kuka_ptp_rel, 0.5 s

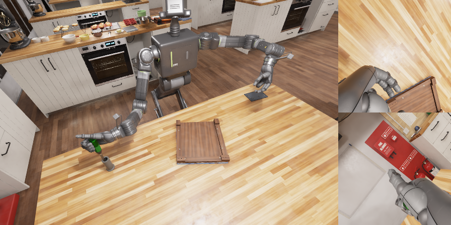R joints 26 23 21 85 118 62 -30, 481 -684 252, 71 -71 -2, -71 -71 -1, 0, tips 65 96 80, 22 49 76, 5 48 77, -12 48 78, -30 55 81. L joints 77 69 -63 97 -74 70 -73, 507 263 282, 11 -93 -34, -36 -36 86, 33, tips 15 -23 124, 24 -71 125, 6 -70 125, -10 -40 66, -22 -40 60. Torso joints 282. Base. Camera 1013 -469 850, -68 25 -69, 41 91 -7

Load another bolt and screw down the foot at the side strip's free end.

R: PTP_REL {A1 1.57, A2 1.09, A3 -0.02, A4 1.29, A5 1.66, A6 0.93, A7 -3.26}
R: SET_index({index_x -0.1, index_y -1.7, index_z -1.1})
R: SET_middle({middle_x 0.0, middle_y -1.6, middle_z -1.4})
R: SET_ring({ring_x 0.0, ring_y -0.9, ring_z -0.8})
L: GRIP(32.9)
